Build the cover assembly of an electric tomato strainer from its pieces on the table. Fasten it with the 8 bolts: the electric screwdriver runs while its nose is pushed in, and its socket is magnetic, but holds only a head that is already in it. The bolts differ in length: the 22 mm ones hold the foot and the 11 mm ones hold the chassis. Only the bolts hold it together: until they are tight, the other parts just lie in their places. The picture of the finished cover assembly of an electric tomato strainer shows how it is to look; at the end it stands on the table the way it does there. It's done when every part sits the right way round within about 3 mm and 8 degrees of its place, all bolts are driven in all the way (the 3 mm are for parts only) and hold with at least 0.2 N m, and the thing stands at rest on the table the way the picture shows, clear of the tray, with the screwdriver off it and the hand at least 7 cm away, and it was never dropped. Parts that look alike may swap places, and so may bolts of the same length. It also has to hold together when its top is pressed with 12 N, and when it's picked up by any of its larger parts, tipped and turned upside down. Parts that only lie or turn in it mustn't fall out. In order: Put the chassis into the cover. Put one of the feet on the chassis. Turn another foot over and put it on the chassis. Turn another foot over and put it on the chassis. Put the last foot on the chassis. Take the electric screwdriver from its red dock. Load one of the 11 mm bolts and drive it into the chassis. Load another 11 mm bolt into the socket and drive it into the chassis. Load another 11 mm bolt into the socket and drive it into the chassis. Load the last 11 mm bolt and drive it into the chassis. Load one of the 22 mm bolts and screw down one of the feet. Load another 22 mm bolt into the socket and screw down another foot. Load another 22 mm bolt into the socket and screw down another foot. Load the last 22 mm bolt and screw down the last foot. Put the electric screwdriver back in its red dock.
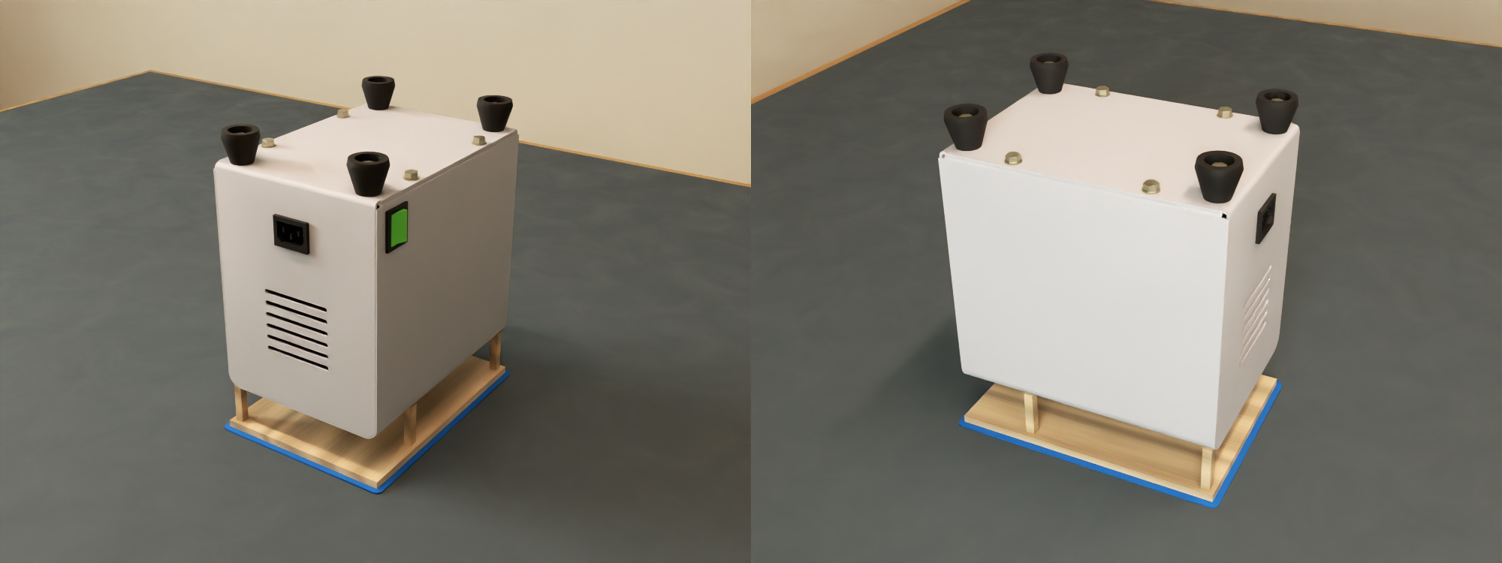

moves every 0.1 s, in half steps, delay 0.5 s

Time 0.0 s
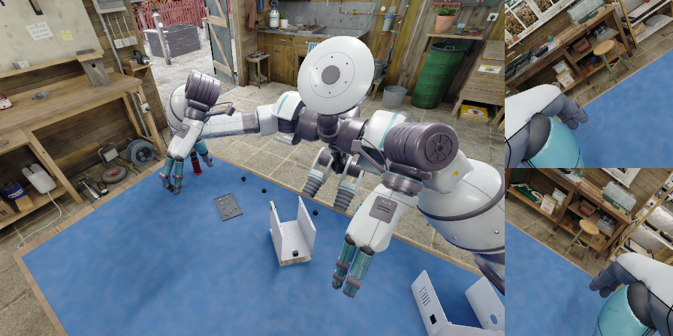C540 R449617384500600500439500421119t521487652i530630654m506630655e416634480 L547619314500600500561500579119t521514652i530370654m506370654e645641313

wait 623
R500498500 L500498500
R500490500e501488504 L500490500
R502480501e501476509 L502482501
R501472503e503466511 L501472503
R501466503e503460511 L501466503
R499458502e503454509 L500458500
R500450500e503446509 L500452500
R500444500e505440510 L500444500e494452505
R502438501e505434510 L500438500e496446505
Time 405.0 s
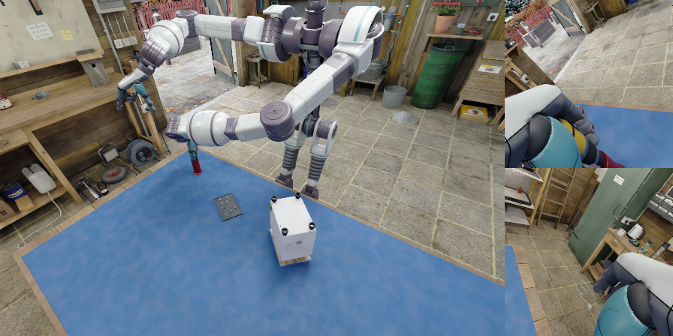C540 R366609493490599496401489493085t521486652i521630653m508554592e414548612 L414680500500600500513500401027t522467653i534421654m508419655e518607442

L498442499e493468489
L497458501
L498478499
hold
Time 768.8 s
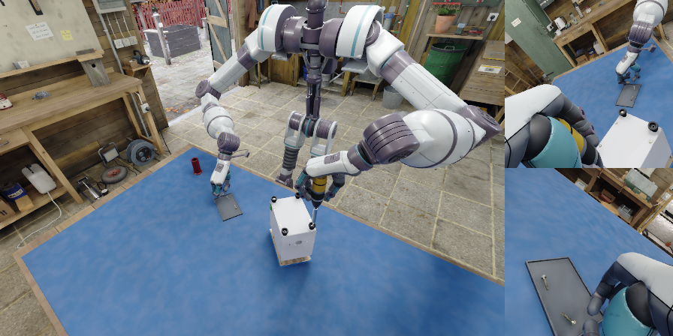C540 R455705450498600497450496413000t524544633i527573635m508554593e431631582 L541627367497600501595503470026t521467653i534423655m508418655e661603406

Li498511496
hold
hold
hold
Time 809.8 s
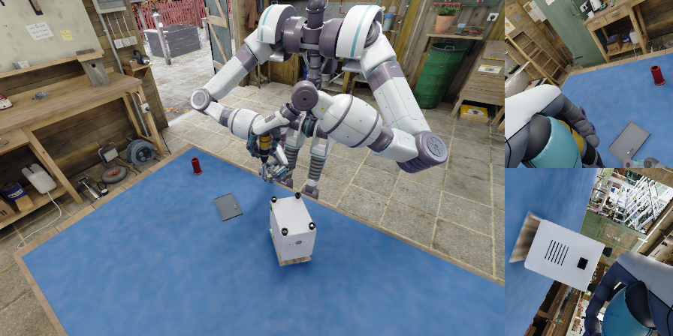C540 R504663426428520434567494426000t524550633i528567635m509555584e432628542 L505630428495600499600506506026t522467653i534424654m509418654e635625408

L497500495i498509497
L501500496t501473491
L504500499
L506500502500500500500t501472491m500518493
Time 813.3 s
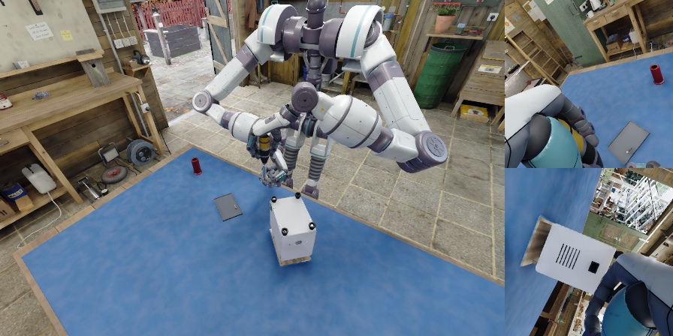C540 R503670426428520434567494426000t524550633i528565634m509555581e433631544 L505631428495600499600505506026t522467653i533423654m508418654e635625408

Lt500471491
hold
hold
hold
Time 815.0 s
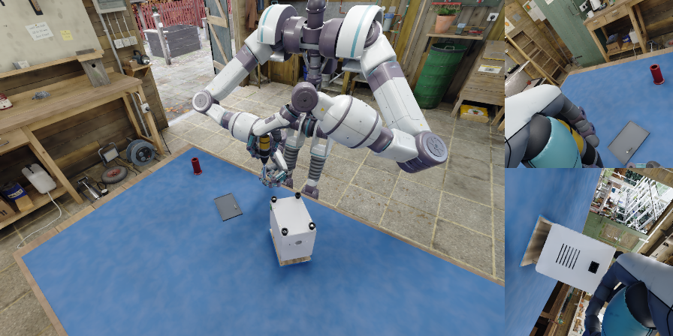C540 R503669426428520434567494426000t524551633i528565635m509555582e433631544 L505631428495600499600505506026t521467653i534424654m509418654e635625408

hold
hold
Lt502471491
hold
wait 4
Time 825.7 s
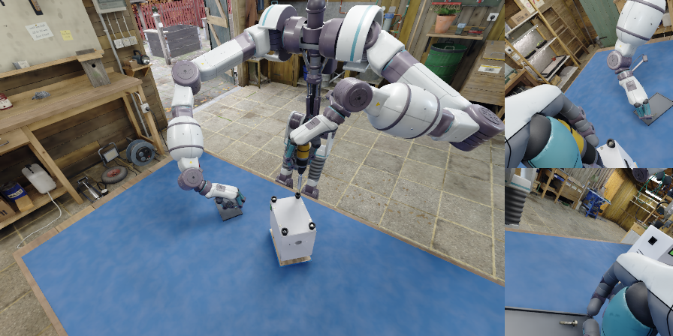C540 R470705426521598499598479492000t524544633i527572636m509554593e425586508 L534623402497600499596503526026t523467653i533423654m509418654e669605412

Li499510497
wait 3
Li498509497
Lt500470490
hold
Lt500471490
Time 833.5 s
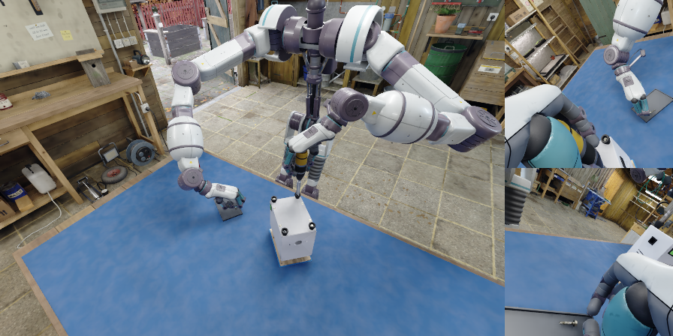C540 R470705426521598499598479492000t524544633i527572636m509554593e425586508 L533631402497600499596503526026t522467653i534424654m509418654e670608414

L502500501t501470490
hold
hold
hold
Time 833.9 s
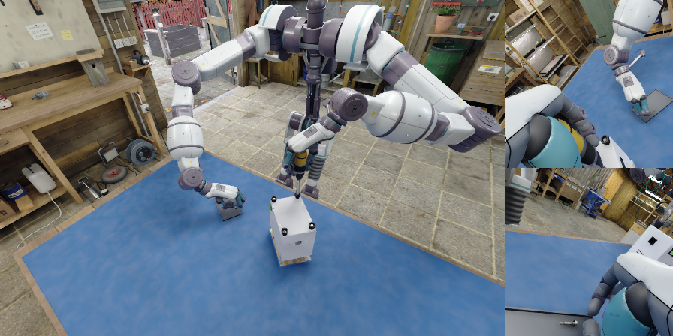C540 R470705426521598499598479492000t524544633i527572636m509554593e425586508 L533631402497600499596503526026t522467653i534424654m509418654e670608413

hold
hold
hold
hold
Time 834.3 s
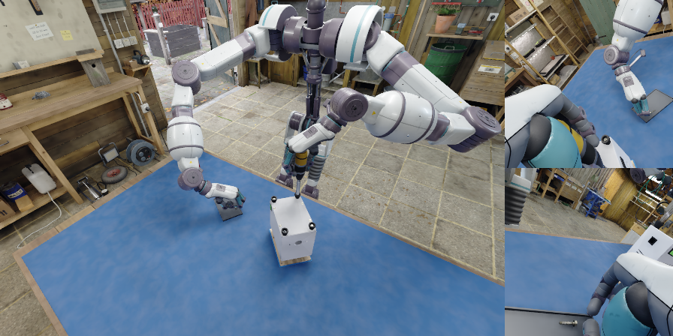C540 R470705426521598499598479492000t524544633i527572636m509554593e426586508 L533631402497600499596503526026t522467653i534424654m509418654e670608413

hold
Lm499520491
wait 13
Lt502470490
hold
hold
hold
hold
Lt501469490
hold
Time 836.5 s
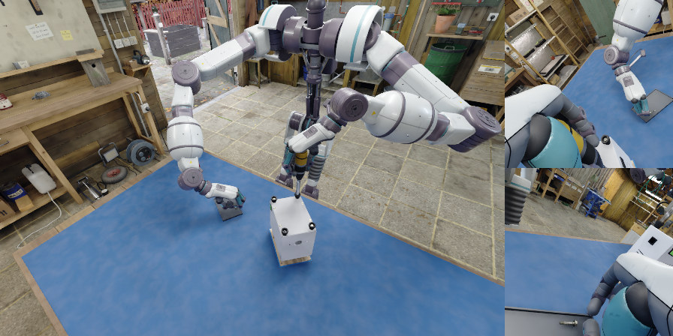C540 R470705426521598499598479492000t524544633i527572636m509554593e425586508 L533631402497600499596503526026t522467653i534424654m509418654e670608413

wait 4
L500498500
L503498499t501470490
hold
L503498499
L502498501
L501498503
L499498504
L496498501
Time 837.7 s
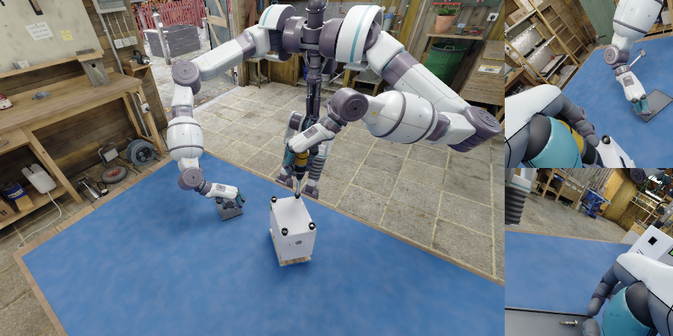C540 R470705426521598499598479492000t524544633i527572636m509554593e425586508 L534631402497600499596503526026t523467653i534424654m509418654e670608414

hold
L499500496
hold
L502500501
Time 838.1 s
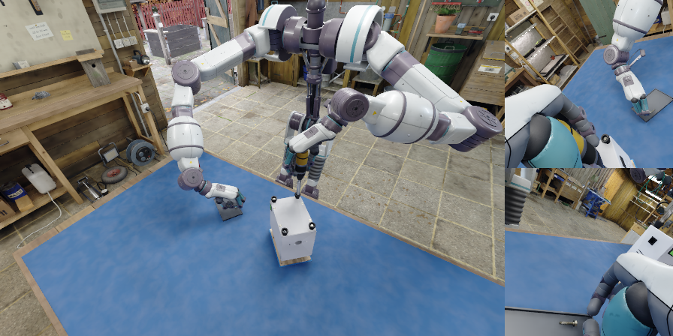C540 R470705426521598499598479492000t524544633i527572636m509554593e425586508 L534631402497600499596503526026t523467653i534424654m509418654e671607414

hold
L500498500
Lt500469490
hold
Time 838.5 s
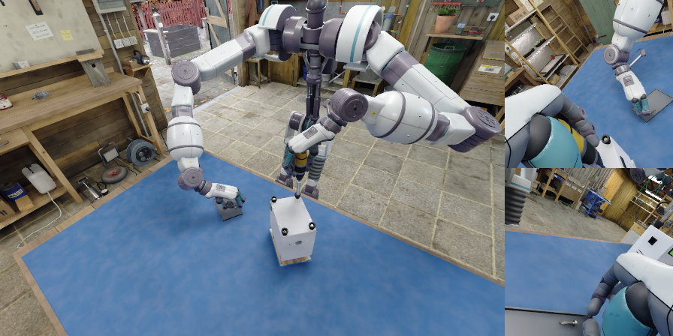C540 R470705426520598499598479492000t524544633i527572636m509554593e425586508 L533631402497600499596503526026t523467653i534424654m509418654e670608413

hold
hold
hold
Li498508498
hold
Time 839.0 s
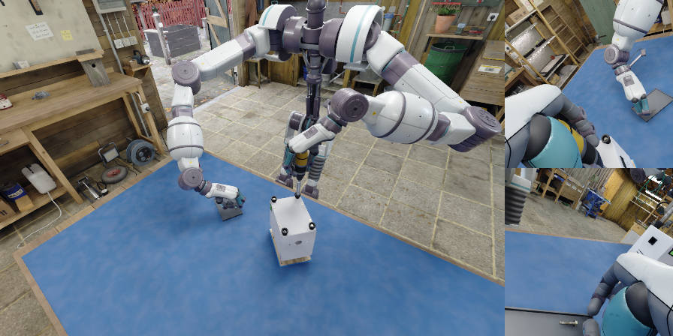C540 R470705426521598499598479492000t524544633i527572636m509554593e425586508 L533631402497600499596503526026t522467653i534424654m509418654e670608413

Lt501470490
hold
Lt500471490
Lm499519491
Lt500471491
hold
Lm498519492
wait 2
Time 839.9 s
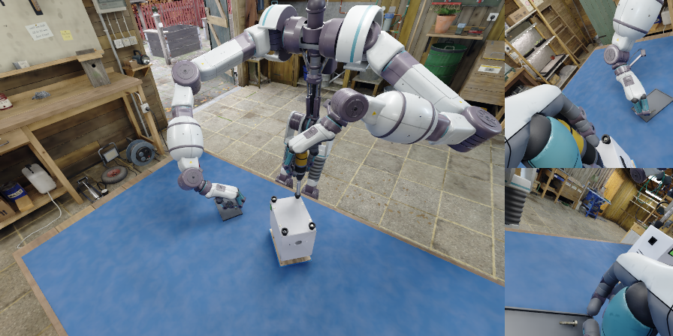C540 R470705426521598499598479492000t524544633i527572636m509554593e425586508 L533631402497600499596503526026t522467653i534423654m509418654e670608414

hold
Lt500472491
hold
hold
Lt500471490m500519491
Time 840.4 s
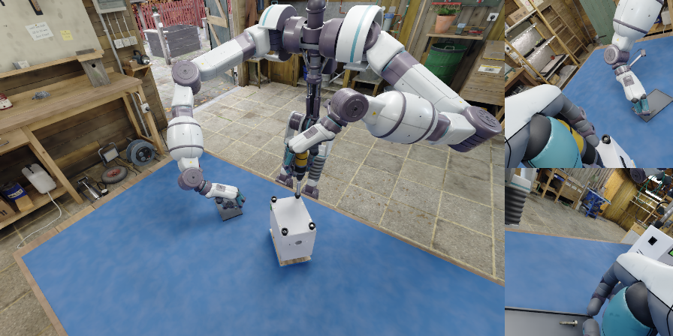C540 R470705426521598499598479492000t524544633i527572636m509554593e425586508 L533631402497600499596503526026t522467653i534423655m508418654e670608414

hold
hold
Lt500470490i498509497m499520491
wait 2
Lm500520491
hold
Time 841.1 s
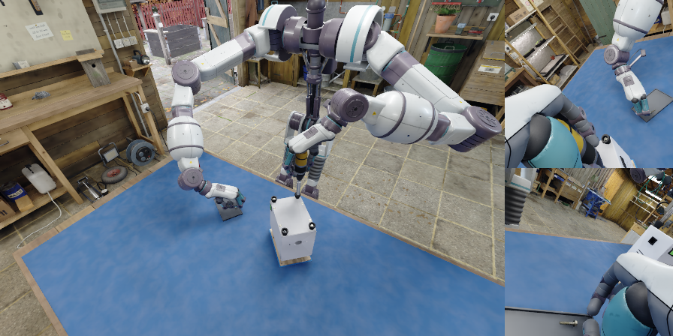C540 R470705426521598499598479492000t524544633i527572636m509554593e425586508 L533631402497600499596503526026t522467653i534423655m509418654e670608414

hold
hold
hold
Lt499470490
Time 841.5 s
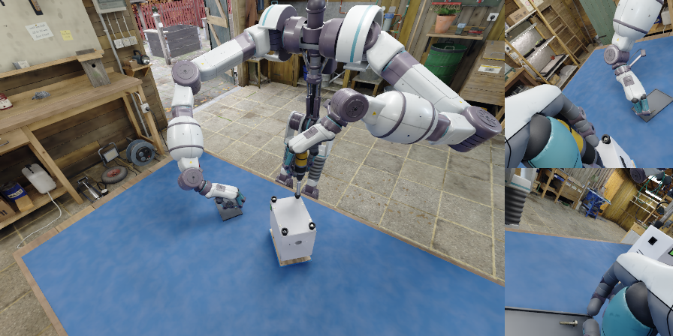C540 R470705426521598499598479492000t524544633i527572636m509554593e425586508 L533631402497600499596503526026t522467653i533423654m508418654e670608414

hold
L500502500
L500504500
L500506500
L500508500
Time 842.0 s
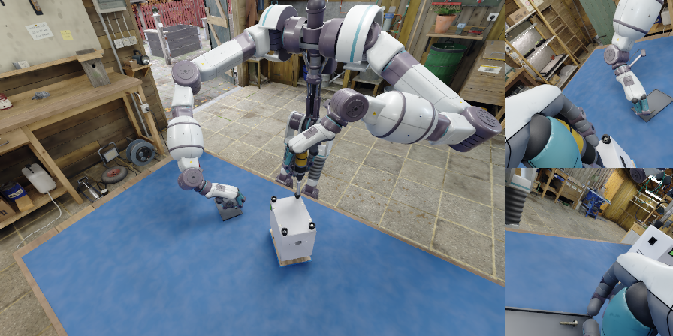C540 R470705426521598499598479492000t524544633i527572636m509554593e425586508 L533631402497600499596503526026t522467653i533423654m509418654e670608414

hold
Lt501469490
hold
L500506500
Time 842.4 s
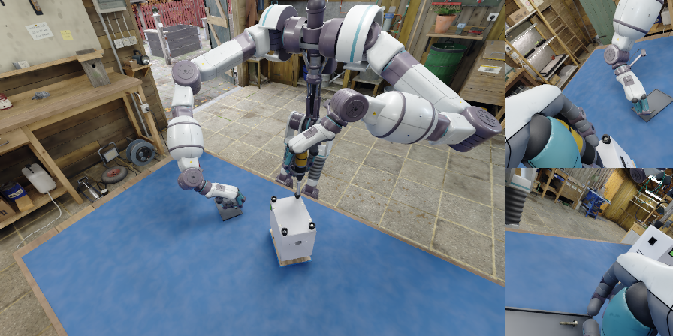C540 R470705426521598499598479492000t524544633i527572636m509554593e426586508 L533631402497600499596503526026t521467653i533423654m509418654e670608414

hold
hold
hold
hold
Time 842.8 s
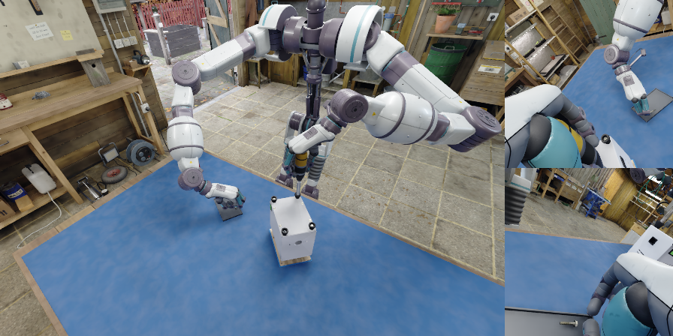C540 R470705426521598499598479492000t524544633i527572636m509554593e426586508 L533631402497600499596503526026t521467653i533423654m509418654e670608414

hold
L500506500t501470490
hold
L500506500
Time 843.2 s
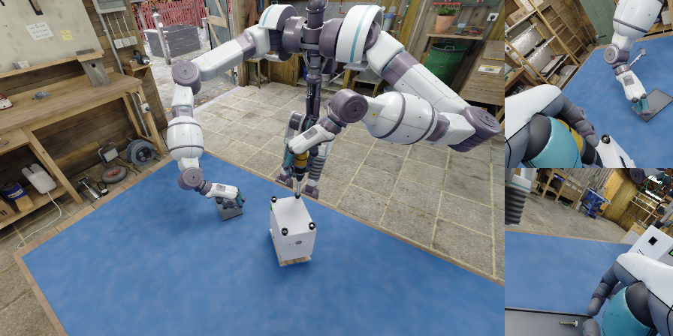C540 R470705426521598499598479492000t524544633i527572636m509554593e426586508 L533632402497600499596503526026t522467653i533423654m509418654e670608414

Lt501469490
L500506500
L500508500
hold
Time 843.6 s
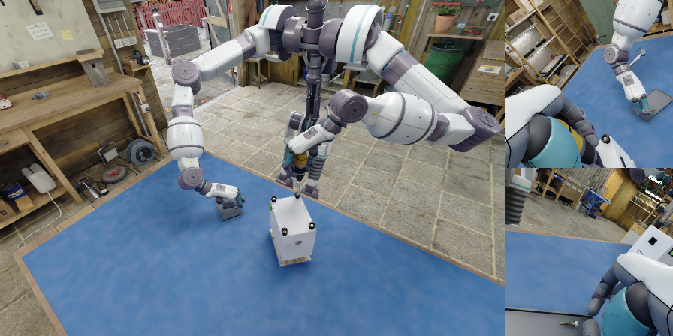C540 R470705426521598499598479492000t524544633i527572636m509554593e426586508 L533632402497600499596503526026t522467653i533423654m509418654e670608414

hold
hold
hold
L500508500
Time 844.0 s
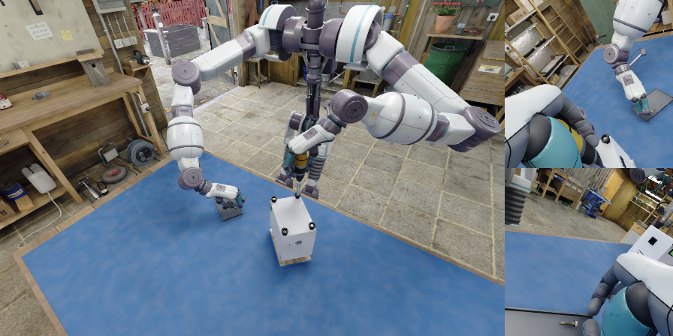C540 R470705426521598499598479492000t524544633i527572636m509554593e426586508 L533632402497600499596503526026t522467653i533423654m509418654e670608414

hold
Lt501470490
hold
hold
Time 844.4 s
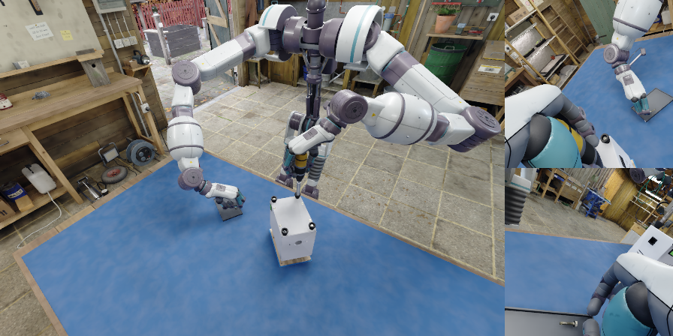C540 R470705426521598499598479492000t524544633i527572636m509554593e426586508 L533632402497600499596503526026t522467653i533423654m509418654e670608414

Lt501469490
L501508498
hold
R501504504500494500500
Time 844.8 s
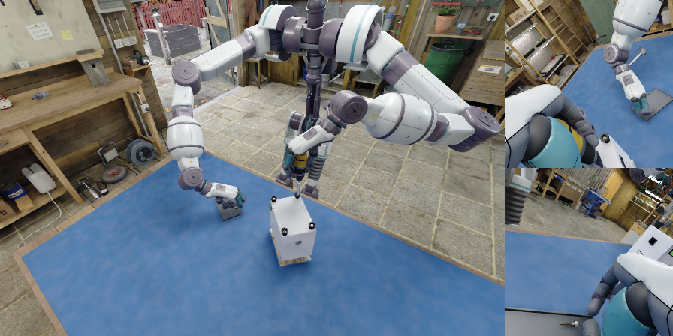C540 R470705426521598499598479492000t524544633i527572636m509554593e426586508 L533632402497600499596503526026t522467653i533423654m509418654e670608414

R500512513500486500500 L500506500
R503518518500478500500 L500508500
R502522520500476500500
R502520515500480500500
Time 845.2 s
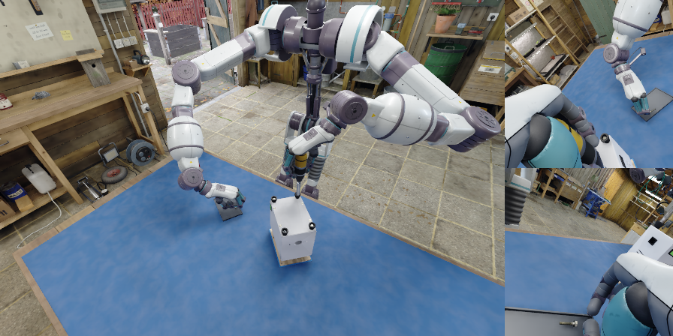C540 R470705426521598499598479492000t524544633i527572636m509554593e425586508 L533633402497600499596503526026t522467653i533423654m509418654e670608414

R501520511500486500500
R500518506500492500500
R501516503 L500508500
R500510500 Lt501470490
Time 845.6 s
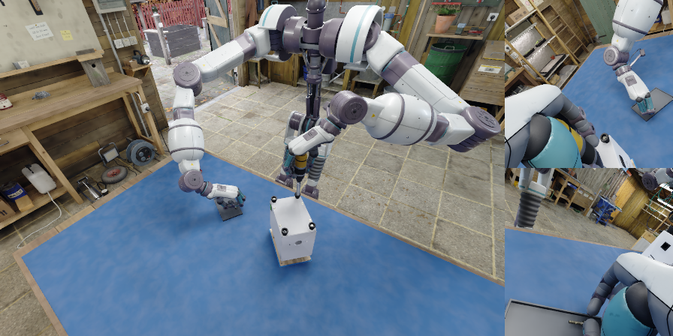C540 R470708429521598501598479506000t524544633i527572636m509554593e428588506 L533633402497600499596503526026t522467653i533423654m509418654e670608414

Ri500499500
Rt500503500i500496500
Rt500504500 Lt501469490
Rt500504501i500496501 L499508497
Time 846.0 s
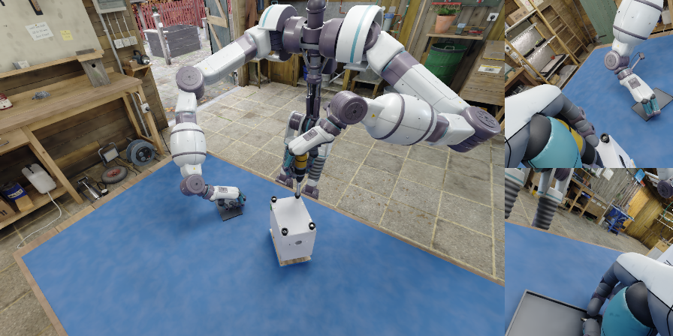C540 R470711431521598502597479513000t524545633i527572635m509554593e429590504 L533633402497600499596503526026t522467653i533423654m509418654e670608414

Rt500503501i500496501
Rt500503501 Lt493469489i498512496
Rt500501499i500499499m500500499 Lt489469489
Rt501503498i501498498m500500497 Lt494469489
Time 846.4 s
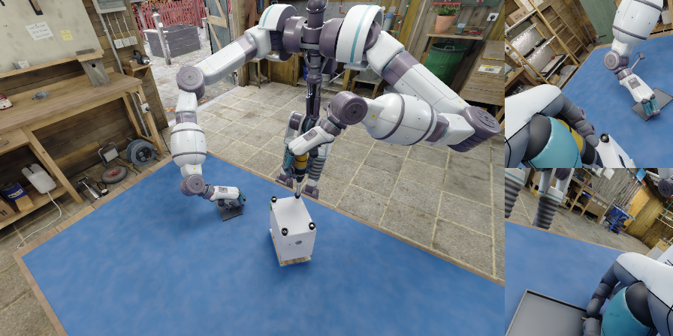C540 R470711431520598503597480513000t524547633i527569635m509554593e430590504 L533633402497600499596503526026t522467653i533423654m509418654e671608414

Rt501504497i501496497m500499496 L498506499t497467489m499521491
R498502499m500500496 Lt500466488m499523490
R500496500m500500496
R498486499500500500500m500500496 L500508500
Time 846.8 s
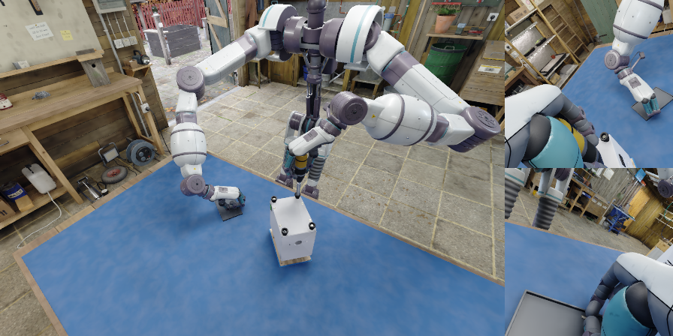C540 R470711431521598503597479513000t524549634i527567635m509554593e430591504 L534633402497600499596503527025t524466653i533423654m509418654e670609414

R499476497m500500496 L500506500
R499472497m500500496 Lt500467488
R502474501m500500496
R500482500m500500496 L500510500
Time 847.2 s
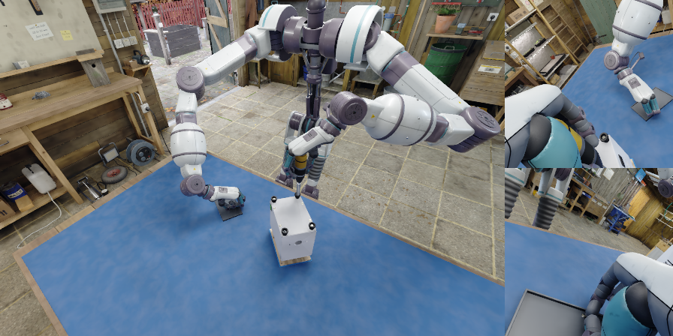C540 R470711431521598503597479513000t524550632i528567635m509554588e429590504 L533633402497600499596503526025t521466653i533423654m509418654e670609414

R501492498m500500497
Rm500501497
R500502500
Rm500502498 Lt500466488
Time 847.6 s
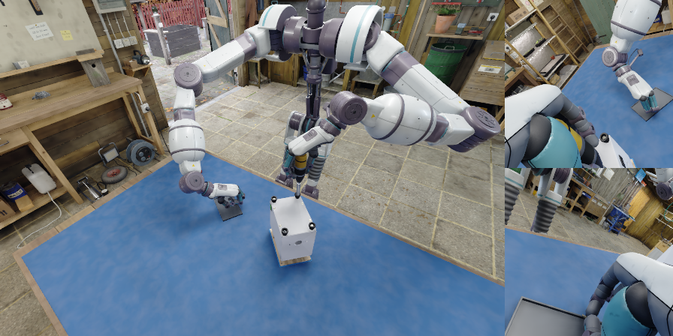C540 R470706431520598503597480513000t524550632i528567635m509554584e428587505 L533633402497600499596503526025t521466653i533423654m509418654e670608414

hold
hold
hold
hold
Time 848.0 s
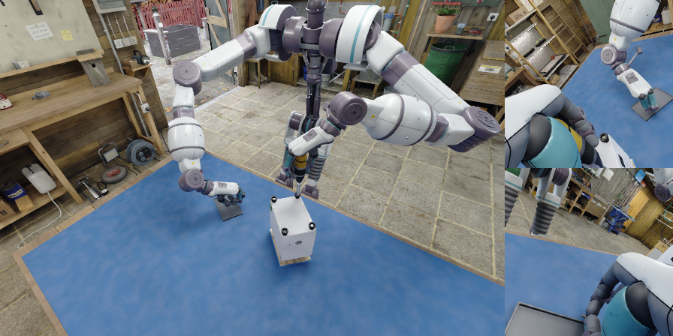C540 R470705431520598503597479513000t524550632i528567635m509555579e427585505 L533633402497600499596503526025t521466653i533423654m509418654e671609414

Lt500467488
L501504498i499511497
L501496498
L501484498
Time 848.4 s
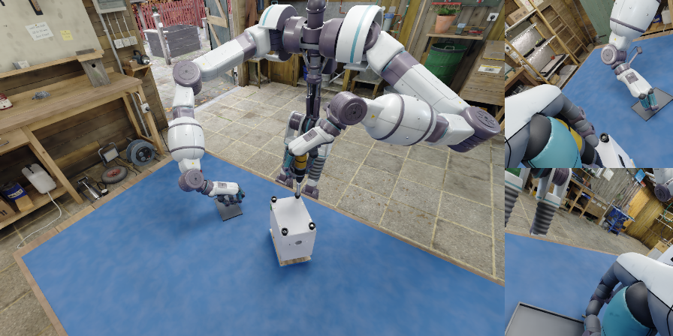C540 R470705431520598503597479513000t524550632i528567635m509556578e427585506 L533633402497600499596503526025t521466653i533423654m509418654e671609414

L500472500i498510497m499522490
Ri501495498 L500456500t500468489i498509497
L499452502t501470490i498508497m499521491
L499462502t501471491i498507498
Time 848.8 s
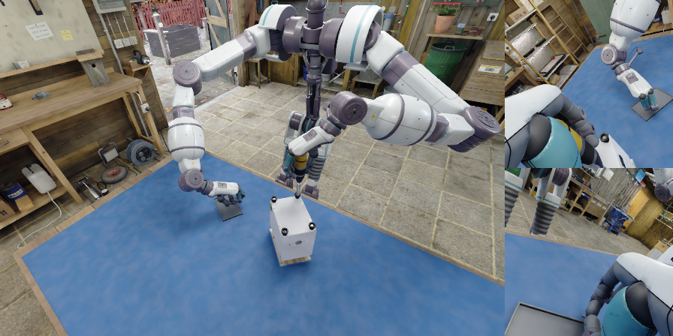C540 R470705431520598503597479513000t524550632i528567635m509556578e427586506 L533633402497600499596503526025t521466653i534424654m509418654e670608414

L500480500t501472491m498520492
hold
Lt501473492i499507498
hold
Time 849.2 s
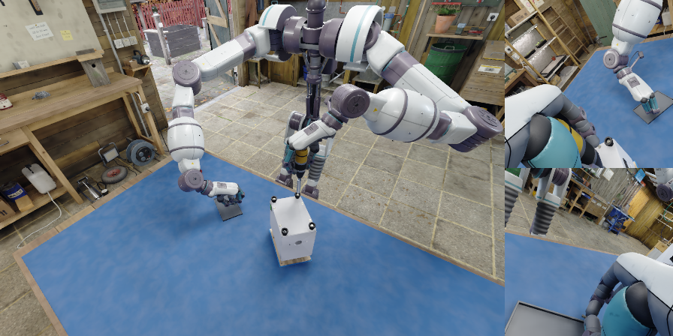C540 R470704431520598503597479513000t524550632i528567635m509556578e427585506 L533625402497600499596503526026t521467653i534424654m510417654e669606412

Lt501473491m500520491
hold
hold
Lt501471490i498508497m499521491
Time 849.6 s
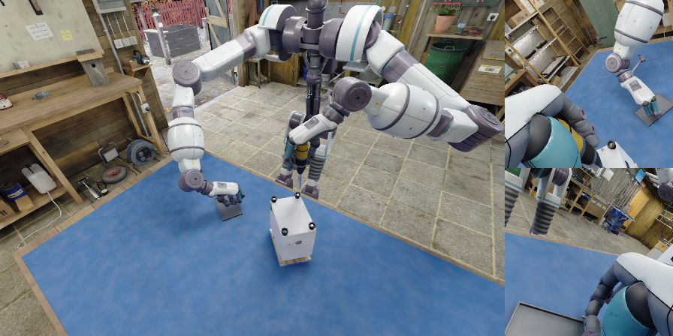C540 R470705431520598503597479513000t524549632i528567635m509556578e427585506 L533623402497600499596503526026t521467653i534424654m508417654e669605411

Lt501470490
hold
Li498509497
Lt502469489m500522490
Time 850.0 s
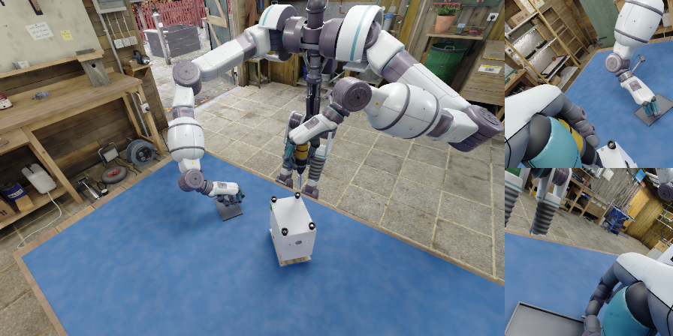C540 R470705431520598503597479513000t524549632i528567635m509556578e427585506 L533623402497600499596503526026t521467653i534424654m509417654e669605411

Lt502468489
hold
hold
hold
Rt501503499 Lt502469489
